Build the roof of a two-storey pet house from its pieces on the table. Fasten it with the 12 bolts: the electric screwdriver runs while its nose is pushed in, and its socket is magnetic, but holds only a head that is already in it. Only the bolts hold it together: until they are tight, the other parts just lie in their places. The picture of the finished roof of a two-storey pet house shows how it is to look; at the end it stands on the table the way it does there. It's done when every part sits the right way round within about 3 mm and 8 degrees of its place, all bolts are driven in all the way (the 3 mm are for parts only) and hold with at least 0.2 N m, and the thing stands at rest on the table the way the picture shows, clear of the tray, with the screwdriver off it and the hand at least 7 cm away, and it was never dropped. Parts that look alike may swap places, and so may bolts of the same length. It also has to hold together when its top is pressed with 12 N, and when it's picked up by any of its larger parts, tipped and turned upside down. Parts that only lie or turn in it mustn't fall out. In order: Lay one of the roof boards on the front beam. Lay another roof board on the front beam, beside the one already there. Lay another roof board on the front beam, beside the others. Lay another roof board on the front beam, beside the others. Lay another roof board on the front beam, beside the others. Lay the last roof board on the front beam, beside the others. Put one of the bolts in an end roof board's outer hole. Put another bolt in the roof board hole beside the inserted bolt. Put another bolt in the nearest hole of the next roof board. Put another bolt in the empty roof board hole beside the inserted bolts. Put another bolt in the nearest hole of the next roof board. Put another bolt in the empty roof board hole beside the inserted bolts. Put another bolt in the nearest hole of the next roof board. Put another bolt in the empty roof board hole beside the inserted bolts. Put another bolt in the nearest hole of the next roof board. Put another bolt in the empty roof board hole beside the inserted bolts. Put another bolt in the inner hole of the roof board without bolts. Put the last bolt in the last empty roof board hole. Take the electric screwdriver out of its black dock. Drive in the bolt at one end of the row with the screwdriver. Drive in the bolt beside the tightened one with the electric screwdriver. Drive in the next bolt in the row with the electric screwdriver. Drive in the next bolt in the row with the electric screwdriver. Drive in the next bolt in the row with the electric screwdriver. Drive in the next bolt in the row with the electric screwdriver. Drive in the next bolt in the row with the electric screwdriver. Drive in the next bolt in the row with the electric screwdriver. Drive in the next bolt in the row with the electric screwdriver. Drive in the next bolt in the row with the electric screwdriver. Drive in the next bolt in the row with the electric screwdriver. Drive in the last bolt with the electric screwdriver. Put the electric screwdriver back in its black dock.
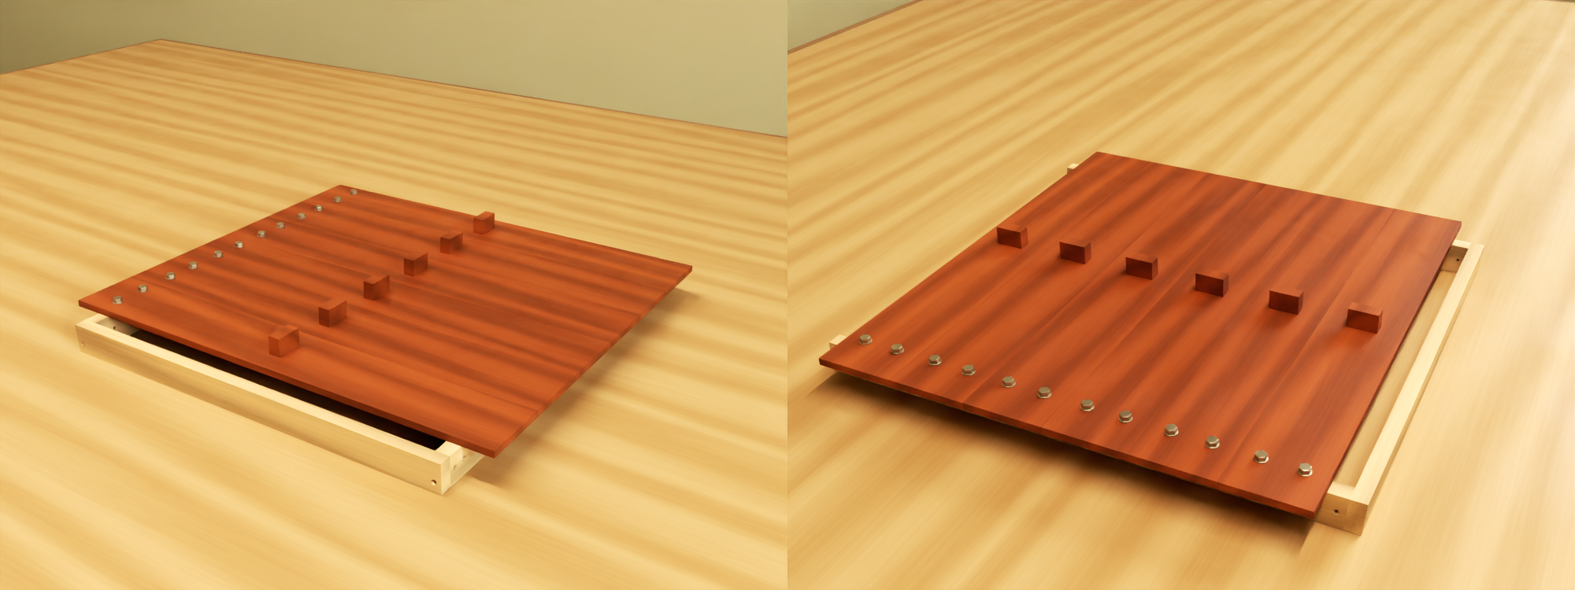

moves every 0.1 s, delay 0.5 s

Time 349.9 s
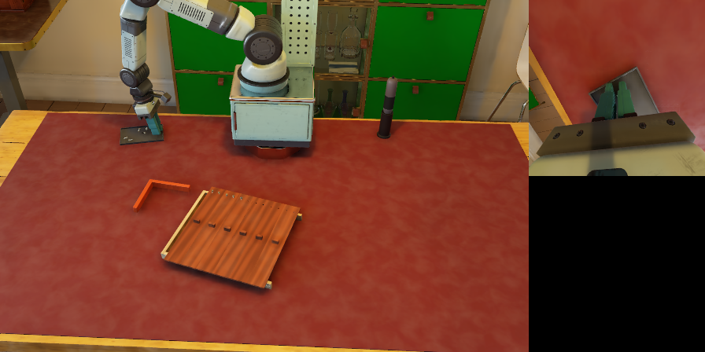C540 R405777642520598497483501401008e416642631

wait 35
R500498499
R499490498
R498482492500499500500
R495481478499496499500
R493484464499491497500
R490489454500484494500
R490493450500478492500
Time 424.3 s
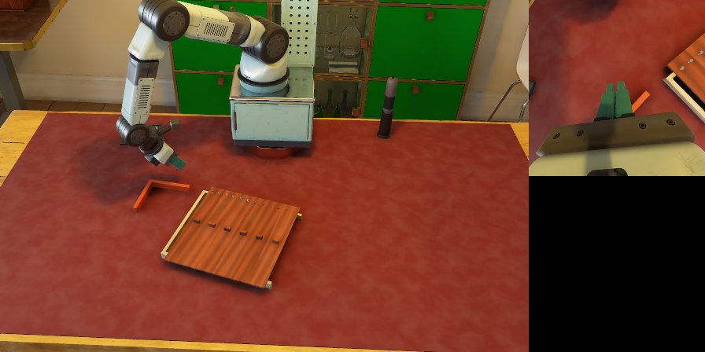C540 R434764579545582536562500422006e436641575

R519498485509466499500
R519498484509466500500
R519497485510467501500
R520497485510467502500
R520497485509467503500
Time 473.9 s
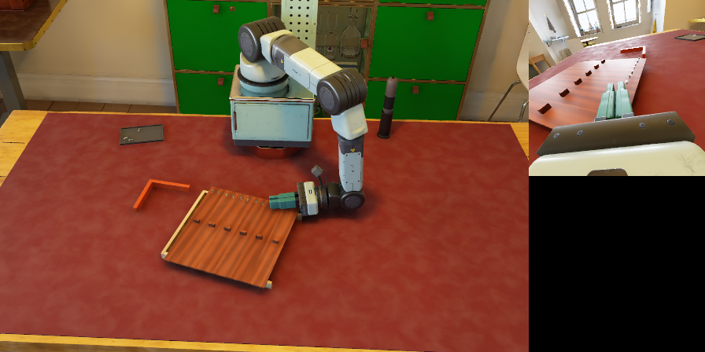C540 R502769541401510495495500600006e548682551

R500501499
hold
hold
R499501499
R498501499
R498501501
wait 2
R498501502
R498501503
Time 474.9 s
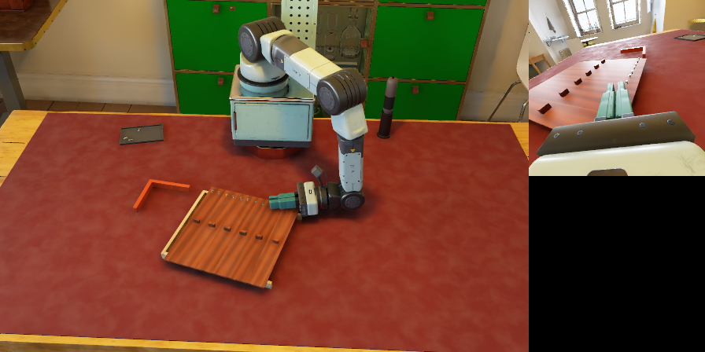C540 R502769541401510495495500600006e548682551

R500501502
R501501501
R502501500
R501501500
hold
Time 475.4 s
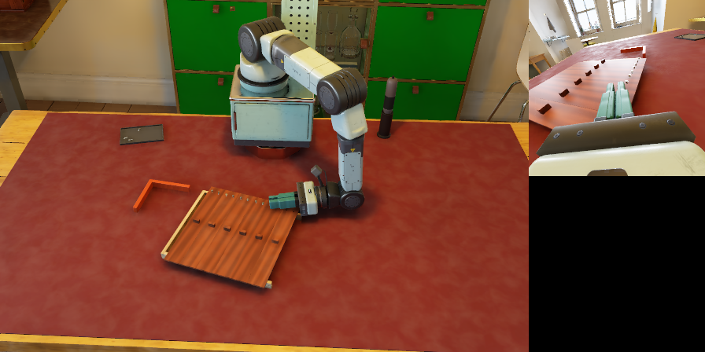C540 R502769542401510495495501600006e548682551

R501502500
R501502499500499500500
hold
R501501499
R502501499
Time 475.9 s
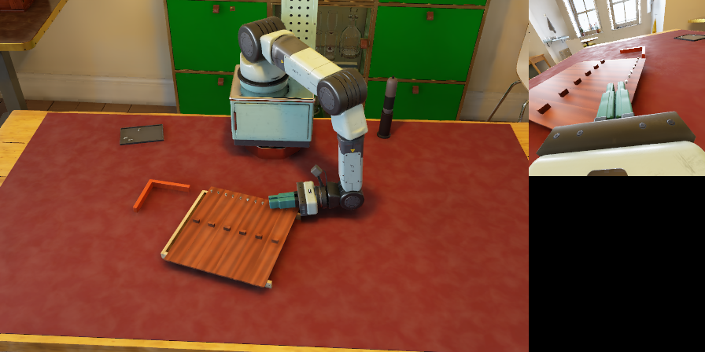C540 R502769542401510495495500600006e548683552

R504501498
R504501497
R502501498
R499501500
R499501500500500499500
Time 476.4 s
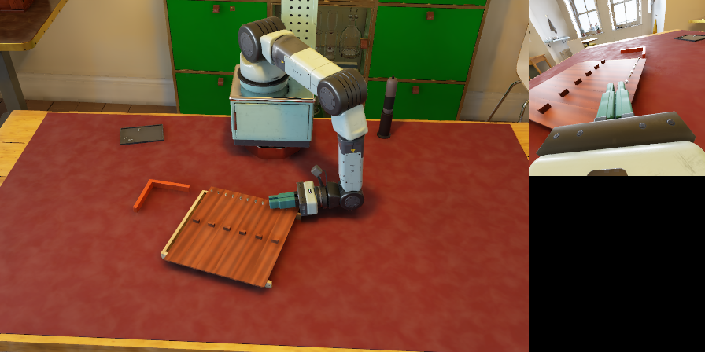C540 R502769542401509494494500600006e548683552

hold
hold
R500501500
R500501499
R499501497
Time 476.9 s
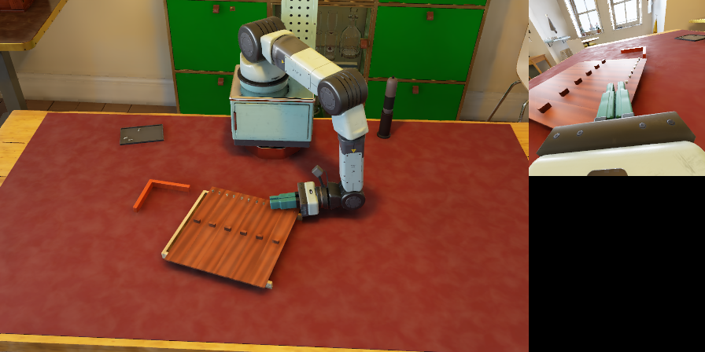C540 R502769541401510494494500600006e549683552

hold
hold
R498501498
R497501498
hold
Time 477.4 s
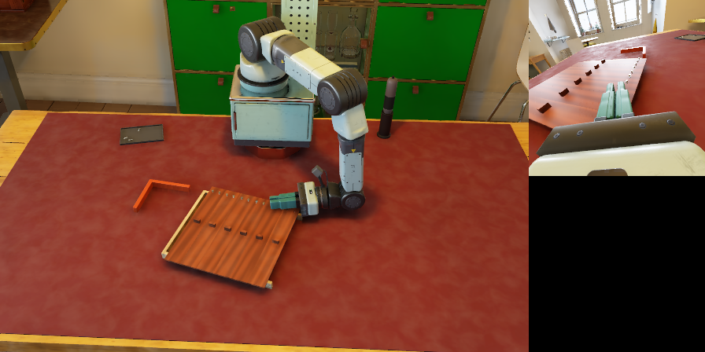C540 R502769541401510495495500600006e548683552

hold
R498501500500501500500
R499500500
R500501501500501500500
hold
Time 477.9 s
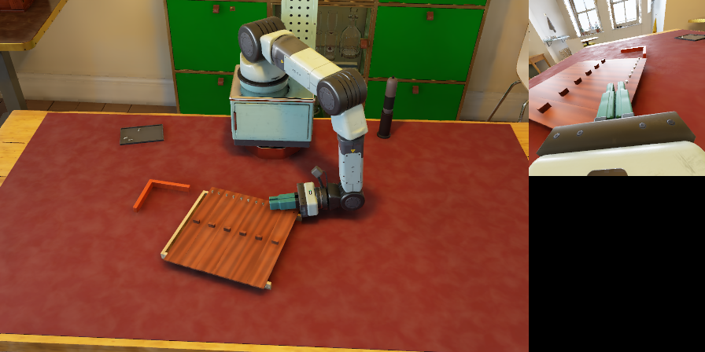C540 R502769541401510495495500600006e548683552

R501501501
R500501501
R500501500
hold
R500501500
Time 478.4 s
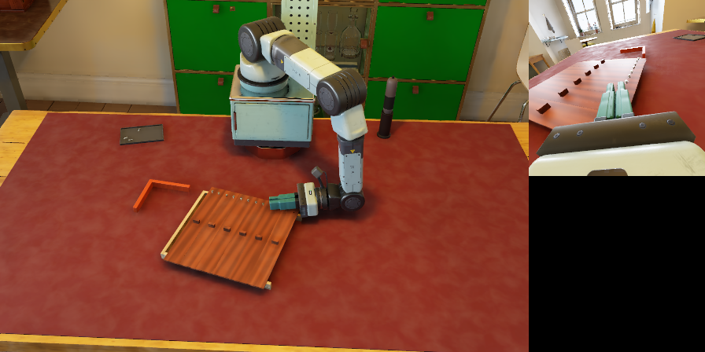C540 R502769541401510496496500600006e548683551

hold
R500501500500499500500
hold
R500501500499500499500
hold
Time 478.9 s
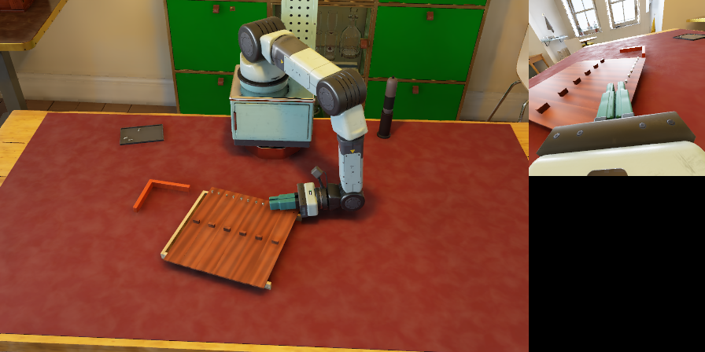C540 R502769541401511496496500600006e548683551

R499501500
hold
R500501500
hold
hold
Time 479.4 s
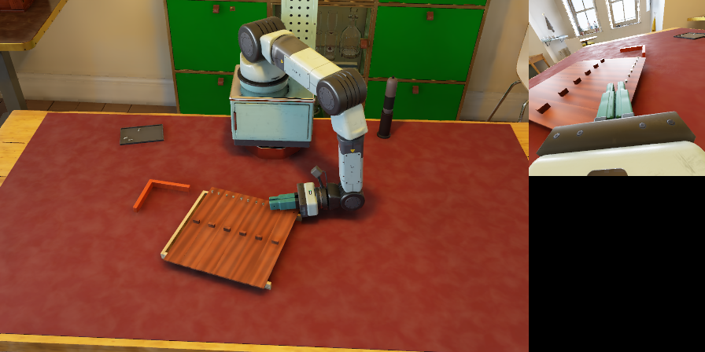C540 R502769541401511496496501600006e548682551

hold
R500501501
R499501501
hold
R498501503
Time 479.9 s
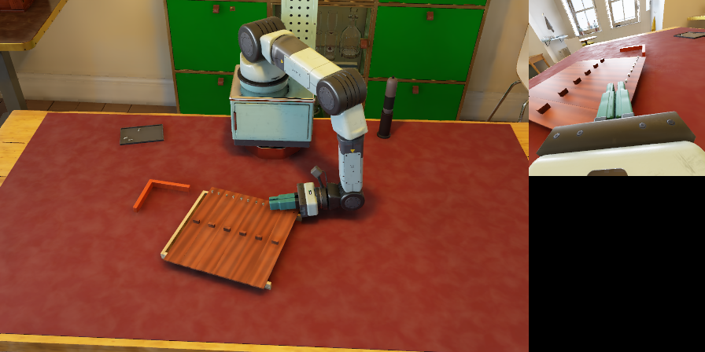C540 R502769541401511496496501600006e548682551

hold
R499501503
R500500501
R500501500501499500500
hold
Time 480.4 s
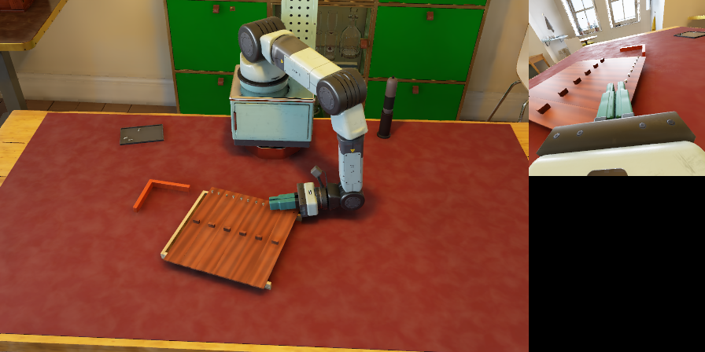C540 R502769541401512496496502600006e548682551

hold
R500501500
hold
R501501500500500501500
hold
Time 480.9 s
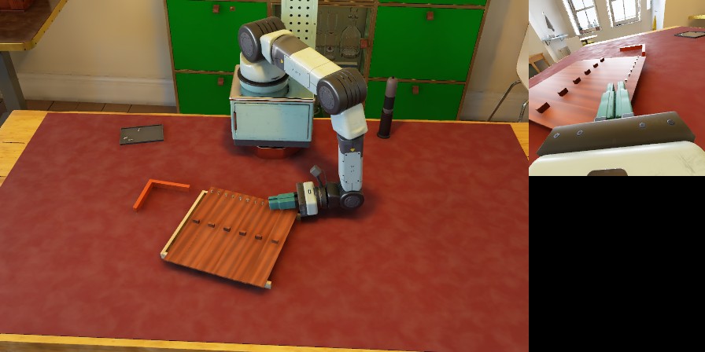C540 R502769542401512495495501600006e548682551

hold
hold
R501500501
R503501502
hold
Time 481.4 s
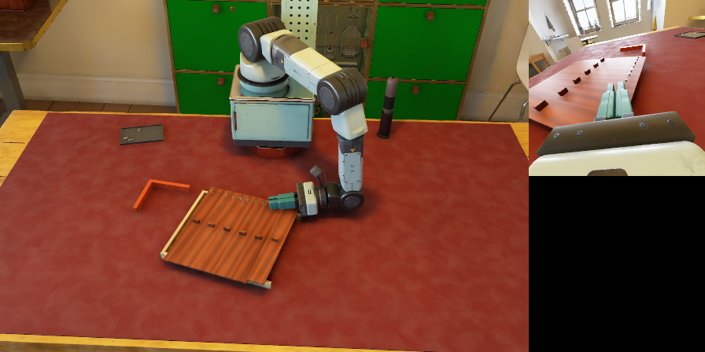C540 R502769542401512495495501600006e548682552

R503501501
R501501500
hold
hold
R500501500
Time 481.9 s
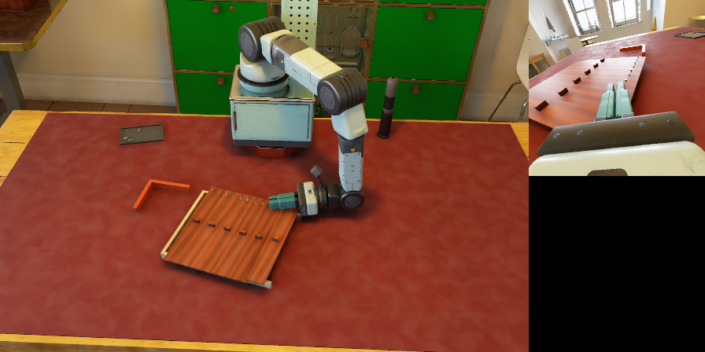C540 R502769542401511495495501600006e548682552

R500501500500499500500
R501501500
R503501500
R503501499
R504501499
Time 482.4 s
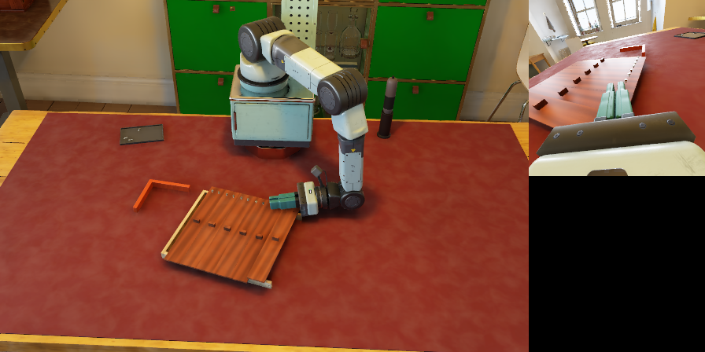C540 R502769542401511495495501600006e548683552

R504501498
hold
R502501498
R502501497
R501501497
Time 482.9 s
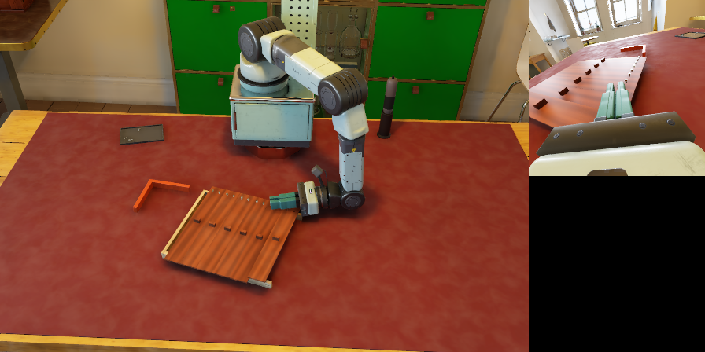C540 R502769542401511494494501600006e549683552

R500500497
R499500497
R498501497
R497501498
R496500498
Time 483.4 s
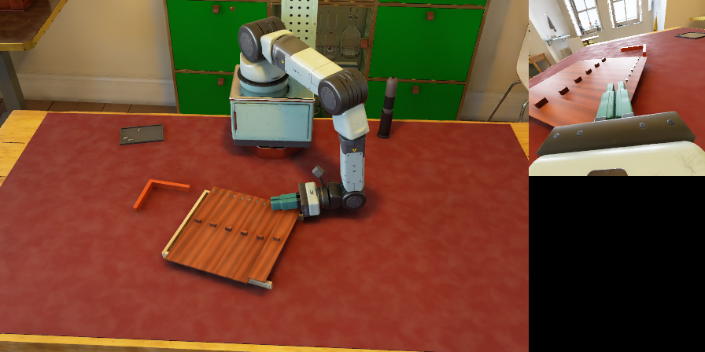C540 R503769541401511494494501600006e549683552

R496501499
R497501500
R499500501
R500501501
hold
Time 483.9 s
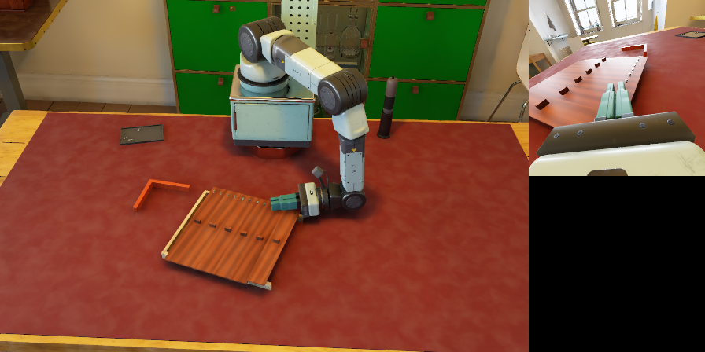C540 R503769541401512494494501600006e549683552

R501501501
R500500500
R499501500
R499501501
R498501502
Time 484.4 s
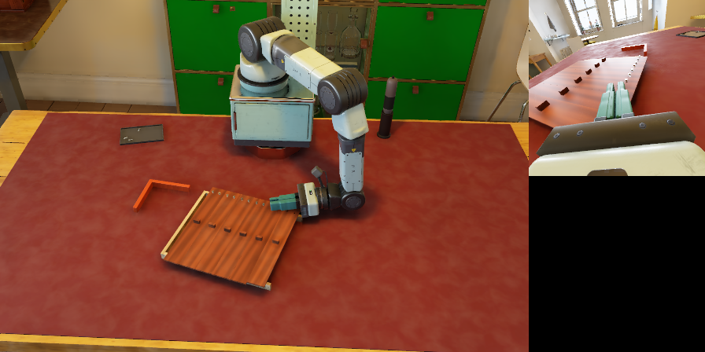C540 R502769540401511494494501600006e548682552

hold
R497501502
R497501503
R498500504
hold
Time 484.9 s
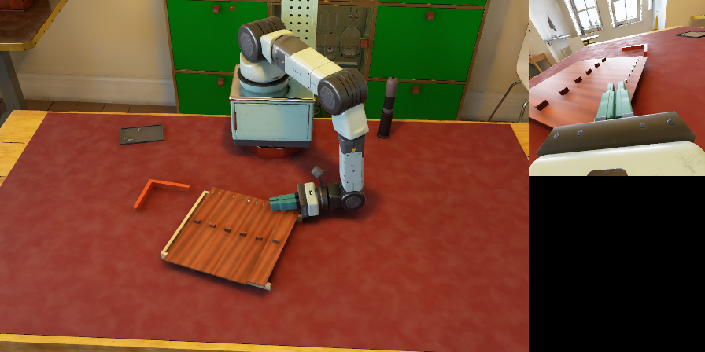C540 R502769540401511494494501600006e549682552

R500501500501499500500
R501501499
R501500499500498501500
hold
R501501499
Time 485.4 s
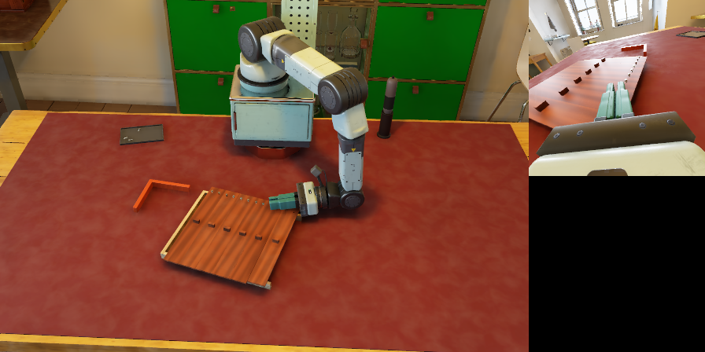C540 R502769541401512494494501600006e549682552

R501501499500500500500
R501500500
R502500500
R503501499
hold
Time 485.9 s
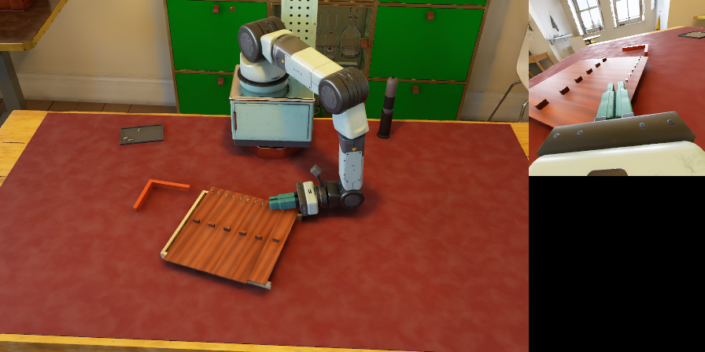C540 R502769541401511492492501600006e549682552

R502500500500502500500
hold
R502501499500499500500
R502501498500496500500
R501501499
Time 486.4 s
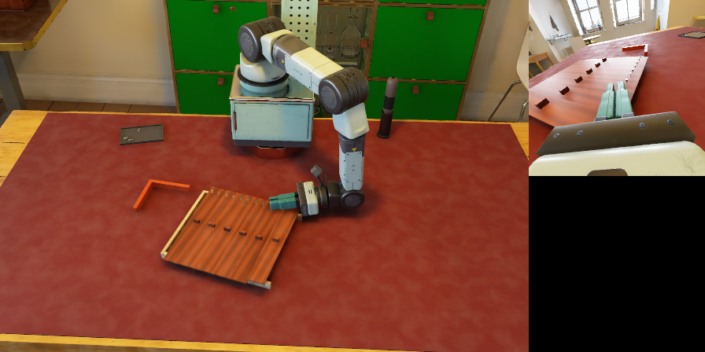C540 R502769541401511492492501600006e549682552

R501501499500500500500
R501501500500503500500
R500500499500503500500
hold
hold
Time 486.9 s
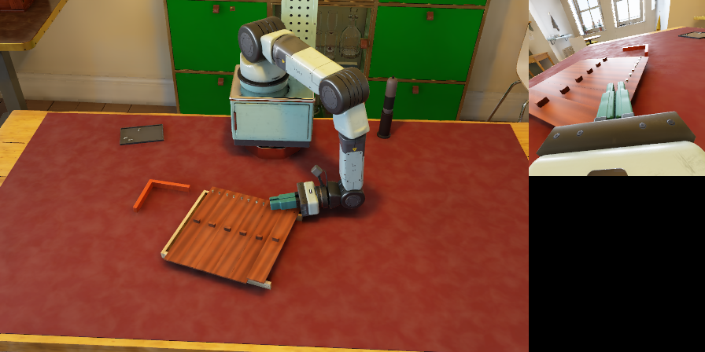C540 R502769541401511491491501600006e550682553

hold
hold
hold
hold
hold
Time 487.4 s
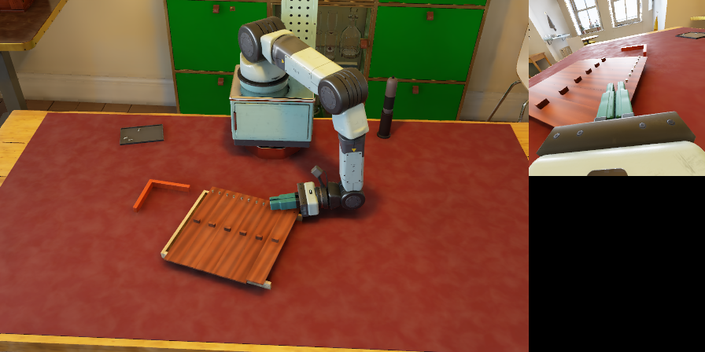C540 R502769541401512494494500600006e549682552

hold
hold
hold
hold
hold
